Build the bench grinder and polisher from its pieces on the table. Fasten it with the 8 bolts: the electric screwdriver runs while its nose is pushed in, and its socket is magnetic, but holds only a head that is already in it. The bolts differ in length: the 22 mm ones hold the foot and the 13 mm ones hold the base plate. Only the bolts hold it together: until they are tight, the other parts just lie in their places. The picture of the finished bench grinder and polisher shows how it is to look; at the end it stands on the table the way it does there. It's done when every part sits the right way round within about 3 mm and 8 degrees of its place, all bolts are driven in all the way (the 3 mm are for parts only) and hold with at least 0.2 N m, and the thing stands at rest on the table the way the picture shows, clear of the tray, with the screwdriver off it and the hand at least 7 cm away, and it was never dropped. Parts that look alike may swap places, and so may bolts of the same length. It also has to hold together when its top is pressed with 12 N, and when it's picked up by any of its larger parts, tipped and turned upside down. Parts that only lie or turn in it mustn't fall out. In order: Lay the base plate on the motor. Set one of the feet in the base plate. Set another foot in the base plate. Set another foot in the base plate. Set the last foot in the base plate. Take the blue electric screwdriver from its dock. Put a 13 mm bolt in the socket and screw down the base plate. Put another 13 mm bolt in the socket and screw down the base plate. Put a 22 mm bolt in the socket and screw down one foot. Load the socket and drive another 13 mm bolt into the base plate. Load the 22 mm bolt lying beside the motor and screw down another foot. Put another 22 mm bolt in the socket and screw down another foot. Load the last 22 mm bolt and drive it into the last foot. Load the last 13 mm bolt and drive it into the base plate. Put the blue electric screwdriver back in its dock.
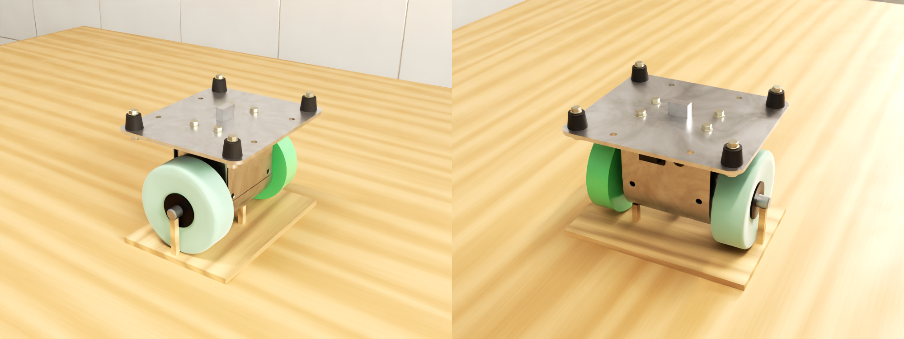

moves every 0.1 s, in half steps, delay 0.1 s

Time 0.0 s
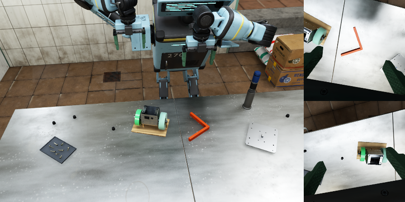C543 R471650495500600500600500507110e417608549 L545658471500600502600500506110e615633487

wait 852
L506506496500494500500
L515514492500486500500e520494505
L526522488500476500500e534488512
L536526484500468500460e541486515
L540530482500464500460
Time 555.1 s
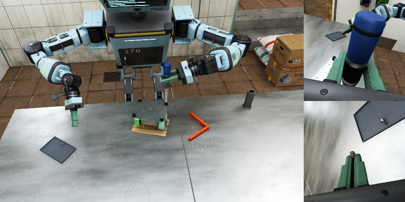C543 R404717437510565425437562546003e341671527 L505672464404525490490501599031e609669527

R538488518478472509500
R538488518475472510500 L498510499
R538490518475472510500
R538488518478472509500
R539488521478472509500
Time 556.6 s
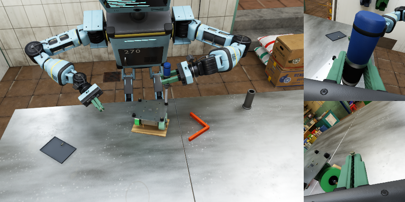C543 R436707454564520426425537445003e338676535 L505673464404525490490501599031e609670527

R541488515476470508500
R541488515476470508500
R542488514477472511500 L498508499
R545488513478472509500
R544488510476472508500
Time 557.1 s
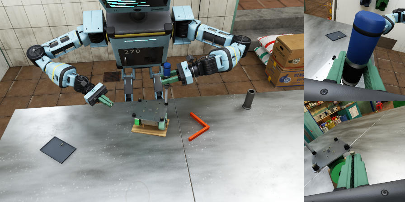C543 R448704458581512442441515421003e340681532 L505673464404525490490501599031e609670527

R541490507478474509500
R537492502480476508500
R532492498487484505500
R525494494492492503500
R515494496
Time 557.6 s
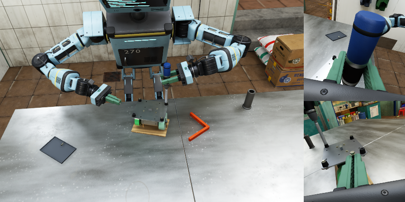C543 R456702459589509455455500411003e345690529 L505673464404525490490501599031e609670527

hold
R499500497500500500500
hold
hold
hold
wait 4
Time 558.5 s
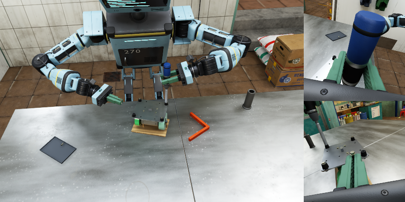C543 R458701459589509456456499410003e346690527 L505673464404525490490501599031e609670527

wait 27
L500504500
L500486500
L500466500
L498446499
L491434500
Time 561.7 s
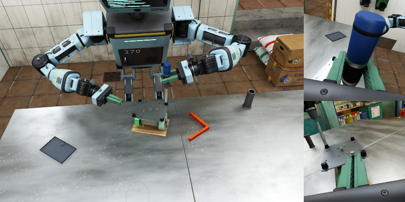C543 R458701458589509456456499410003e345690527 L505669464404525490490500600031e609667526

R499500502 L470444497e485466480
L447460495
L422478491
L404494492
L396500490
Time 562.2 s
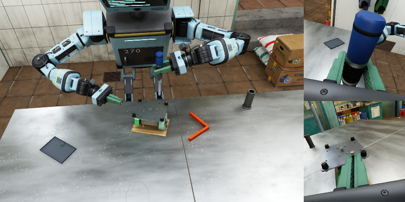C543 R458701459589509456456499410003e346690527 L492658463404525491490500600031e600660516

L396502490
L396500490e432470447
L397500493
L401500493
L412496493
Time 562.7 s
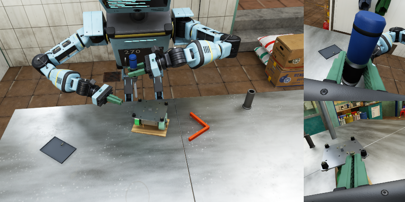C543 R458701459589509456456499410003e345690527 L467659460404525491490500600031e586656504

L435498493
L458500495
L481498498
L494498499
hold
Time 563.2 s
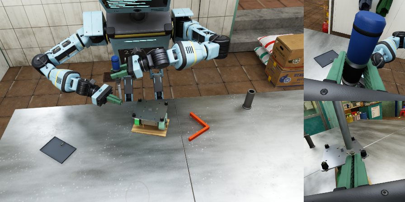C543 R457701459589509456456499410003e345690527 L451659459404525490490500600031e573652498

hold
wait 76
L502500501
L500506500
L500510500
L500510500
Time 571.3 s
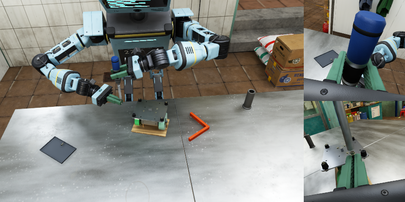C543 R457701459589509456456499410003e345690527 L451660458404525490490500599031e573653498

L500508500
L500508500
L500508500
L500510500
L499512502
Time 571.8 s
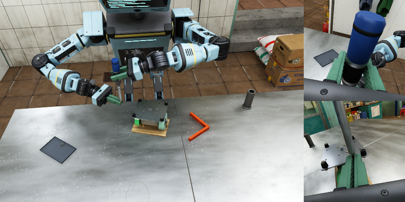C543 R457702459589509456456499410003e345690527 L451662458404525490490500599031e573654498

hold
hold
hold
hold
hold
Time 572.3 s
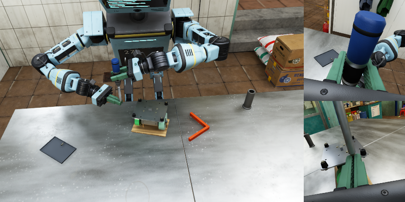C543 R457702459589510456456499410000e345689527 L451662458404525490490500599031e573654498

hold
L500506500
hold
hold
hold
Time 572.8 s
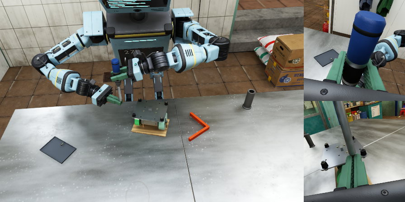C543 R457702459589509456456499410003e345689527 L451663458404525490490500599031e573655498

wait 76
L500508500
hold
hold
hold
hold
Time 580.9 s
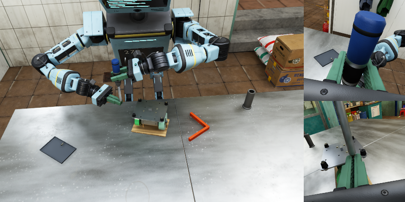C543 R457702458589509456456499410003e345689527 L451663458404525490490500599031e573655498

hold
hold
hold
hold
hold
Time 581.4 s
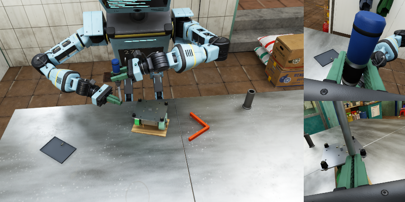C543 R457702458589510456456499410003e345689527 L451663458404525490490500599031e573655498

hold
hold
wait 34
R502498501500500500514
R502498501500500500511
hold
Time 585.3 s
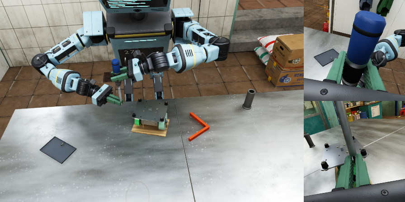C543 R458702459589510456456499410014e345689527 L451663458404525490490501599031e573655498

hold
hold
R497500496501502503500 L508498497
R486502491504506506500 L520490492
R483506490505508509500 L528484483
R480510490505510509500 L529488481
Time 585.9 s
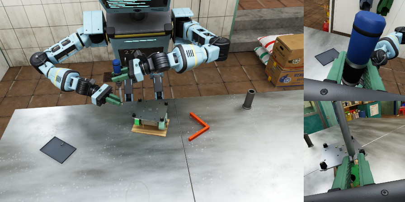C543 R456702458588512454454499411014e344684525 L453663457404525490490500599031e574655498

R478510490506510510500 L526496477
R478508490506510510500 L525496476
R477508487506512510500 L527498475
R470512483509516513500 L532502471
R465514481512518517500 L535508464
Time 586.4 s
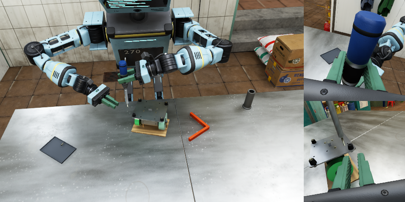C543 R451704455582521447446499416014e343668522 L460661451404525490490500600031e577659499

R460516476514520518500 L530514470
R455520474517522519500e514428489 L517522484
R449520473518524522500 L507522495
R448520475519526520500e520432492
R446520474522526519500e515454496 L501506498
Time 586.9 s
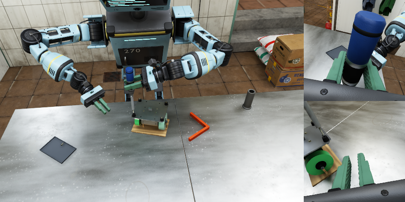C543 R438709448563544436429499429014e347645519 L466666445404525490490500600031e578664500

R448516475522526519500e510470498 L500498500
R451514477521524517500e511476496
R450520480523524516500e512480494
R448518479524526514500e512480493
R448514479524526514500e517480488
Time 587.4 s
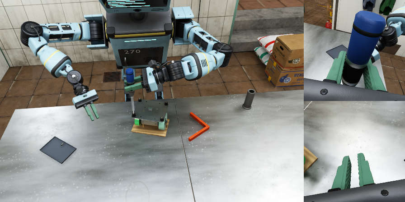C543 R424713441539565435415499447014e350639518 L466666445404525490490500599031e578664500

R450518480525526512500e519482485
R450516480525526512500e519484483
R450516480526524510500e518490482
R449516482527524509500e515500483
R449516482527526509500e513508482
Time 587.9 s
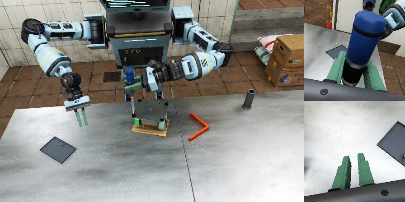C543 R412717436519581444406499466014e354636515 L466666445404525490490500599031e578664500

R451518483528526507500e511516481
R451516481527526504500e510520478
R452518484527524504500e511524477
R452518484527524504500e512528475
R454520485528526502500
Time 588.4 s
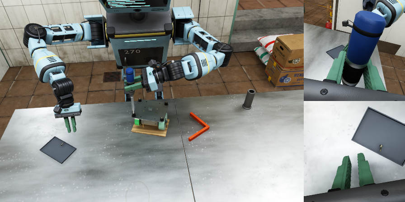C543 R399722431504593464401500488014e357640510 L466666445404525490490500599031e578664500

R455522483527526500500e518534471
R459526485527524500500e518544471
R461528488525524499500
R468528489524522496500e525542470
R477532493521518497500 Le500496500
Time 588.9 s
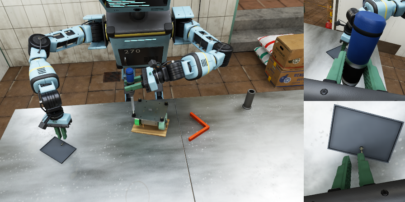C543 R386729427499600491401500513014e363652500 L466666445404525490490500599031e578664500

R487530496514512498500e518532482
R495516496504508500500
R496516505
hold
hold
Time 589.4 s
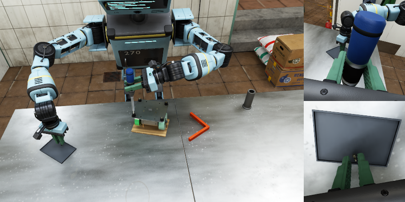C543 R384734426500600500402500522014e366657498 L466666445404525490490500599031e578664500

hold
R500500500
hold
hold
hold
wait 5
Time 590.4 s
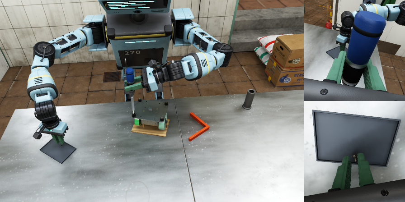C543 R384734426499600500402500522014e366657498 L466666445404525490490500599031e578664500

hold
hold
hold
hold
hold
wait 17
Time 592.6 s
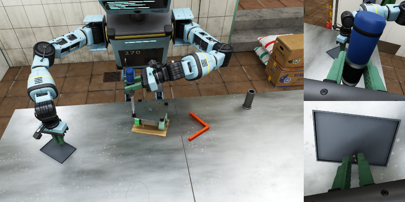C543 R384734426499600500402500522014e366657498 L466666445404525490490500599031e578664500

hold
hold
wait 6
R500508500
R502522501 L502502501
R502528501 L502504501
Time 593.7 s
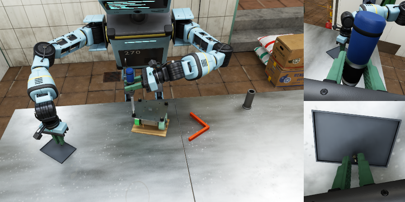C543 R384735426499600500402500522014e366657498 L466666445404525490490500599031e578664500

R500524500 L502506501
R500514500 L500504500
L500502500
R502500501
R500500500500500500486
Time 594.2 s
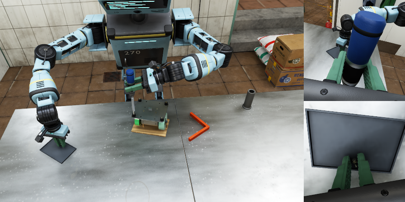C543 R384740426500600500402500522014e367660497 L467667445404525490490500599031e578665500

hold
R500500500
hold
hold
hold
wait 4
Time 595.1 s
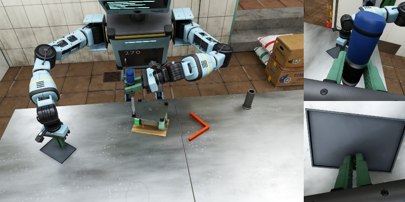C543 R384740426500600500402500522008e367660497 L467667445404525490490500599031e579665500

hold
hold
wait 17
R498498499 L500502500
R494496495 L500504500
R492496489 L499506502
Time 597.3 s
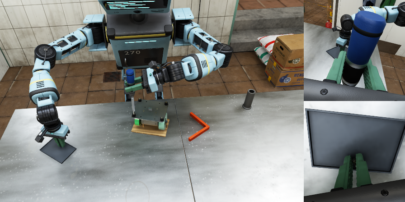C543 R384740426499600500402500522008e367660497 L467667445404525490490500599031e579665500

R492502489 L499508502
R493504492 L502510501
L502508501
R498500499500500500514 L500506500
R500500500500500500505 L499506502
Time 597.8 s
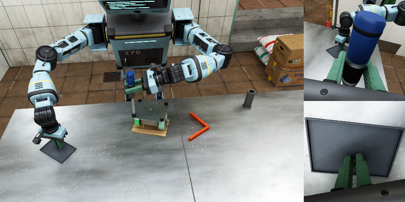C543 R382740424500600500402500522010e368661496 L467670445404525490490500599031e579667500

L500506500
L500502500
hold
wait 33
R499500502
R501500507500498500500
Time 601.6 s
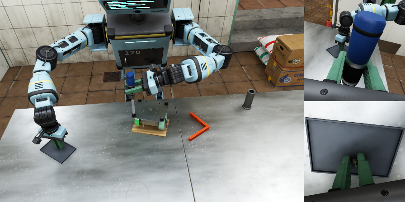C543 R382740424500600500402500522013e368661496 L466671446404525490490500599031e579667500

R504498515
R505500518500498500500
R504502515e484506510
hold
hold
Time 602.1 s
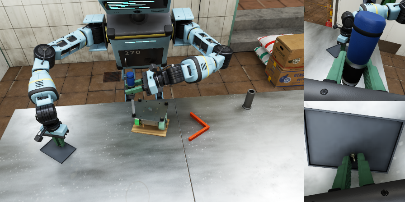C543 R382740427499600500402500520013e365660498 L466671446404525490490500599031e579668500

hold
R500500500500500500487
hold
hold
hold
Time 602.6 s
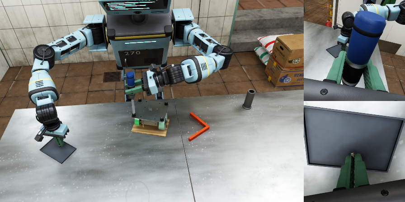C543 R383740427499600500402500520003e365661498 L466671446404525490490500599031e579668500

hold
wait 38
R502496501 L500502500
R504482502498498499500 L500504500
R505468503493492501500 L500508500
R513458506486484502500 L500510500
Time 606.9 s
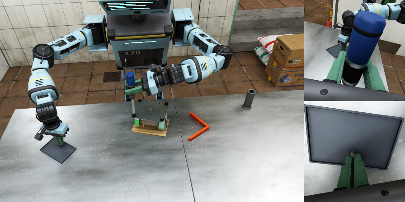C543 R383737428500600499402500519003e364660499 L467671446404525490490500599031e579668500

R523458511479478503500 L500510500
R532460516475476501500
R541466517473474500500
R544468519473474500500e468482538 L498508499
R548472521474474499500
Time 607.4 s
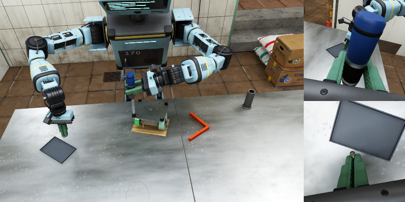C543 R391727431500597477400500498003e355654508 L467671446404525490490501599031e579668500

R549476523473472496500
R549480523474472494500
R548480525474474494500 L498508499
R550480526474474494500
R552482525475474492500e479506530
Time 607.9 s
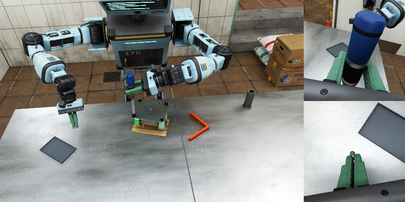C543 R404720438512588455404499473003e347654517 L466672446404525490490500599031e579668500

R554484526476474491500 L500508500
R554482526475472488500
R551482527476472486500 L498508499
R553482528476474486500 L498508499
R555482529478474485500
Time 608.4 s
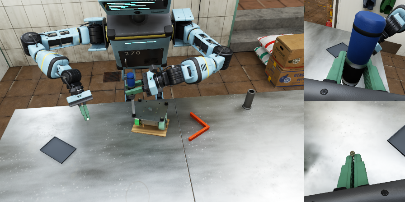C543 R420715446536572441414500448003e341658526 L466672446404525490490501599031e579669500

R555482529478472485500
R555482529479472483500e493510514 L499508497
R556480527480474482500
R558480528481474480500 L500508500
R559480526481472480500 L500508500
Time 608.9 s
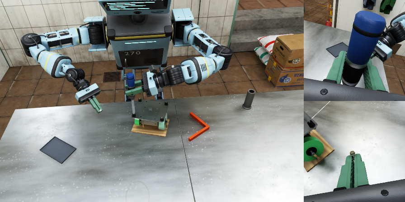C543 R433710453558555440428500431003e340661529 L466672446404525490490500599031e579669500

R558478523481472480500
R558478521484474479500 L498508499
R558480517484474477500
R557480510486474478500
R552482503487478481500 L498508499
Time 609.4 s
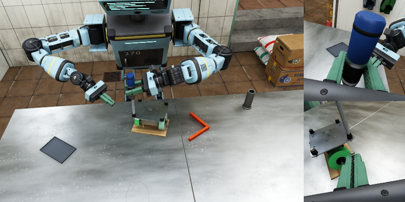C543 R450704459582530452450500414003e341668525 L466672446404525490490501599031e579669500

R542486496492486485500
R529492494497492492500 L500510500
R515496496
R504498497
hold
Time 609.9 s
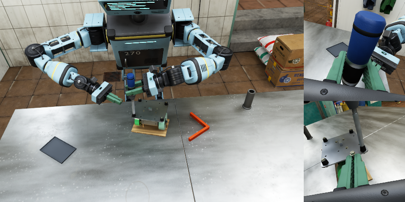C543 R457701459588523457456500410003e344671520 L467673446404525490490501599031e579669500

hold
hold
hold
hold
L498508499
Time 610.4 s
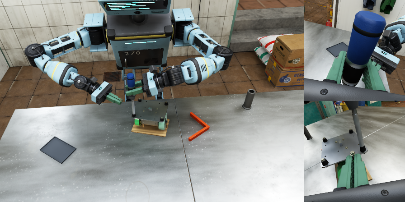C543 R457701459587523457456500410003e344671520 L467673446404525490490501599031e579669500

hold
hold
L500508500
hold
hold
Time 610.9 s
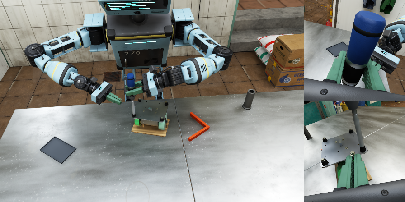C543 R457701459587523457456500410003e344671520 L466673446404525490490501599031e579669500

L498508499
hold
L500508500
hold
hold
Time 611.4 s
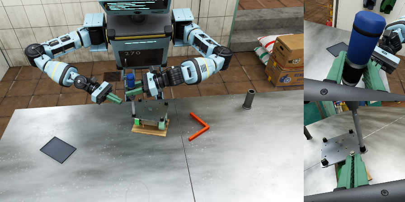C543 R457701459587523457456500410003e344671520 L466673446404525490490500599031e579670500

hold
hold
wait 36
L500498500
L500480500
L500460500
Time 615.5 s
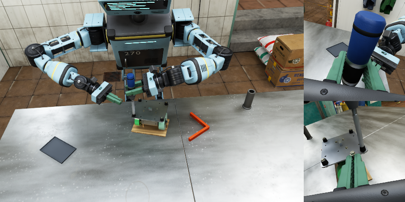C543 R457701459587523457456500410003e344671520 L466672446404525490490500599031e579669500

L500436500
L490438511
L470450525
L452470539
L440488551
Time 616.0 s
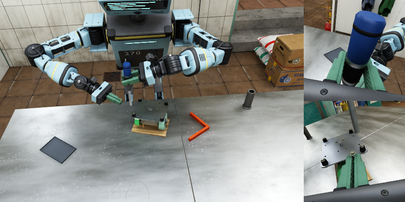C543 R457701459587523457456500410003e344671520 L462659449404525490490500600031e577661499

L443500550
L456500536
L474500521
hold
hold
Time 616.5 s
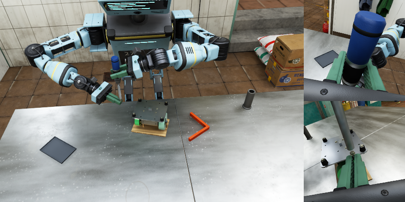C543 R457701459587523457456500410003e344671520 L451659458404525490490500599031e573654498

L502500501
hold
L500500500
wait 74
L500502500
L500506500
L500508500
